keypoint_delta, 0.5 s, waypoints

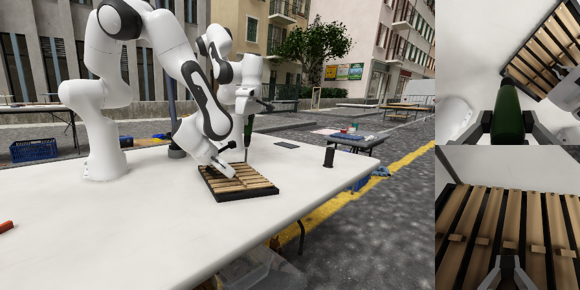R 47 315 792, 66 69 29, 41 -1 -91, 0. L 144 130 939, -1 100 0, -55 0 -84, 38. Camera 355, 0 25 97, 100 -2 0

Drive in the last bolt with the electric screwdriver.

R500503500498502501498502501 L498498500509500506498500490
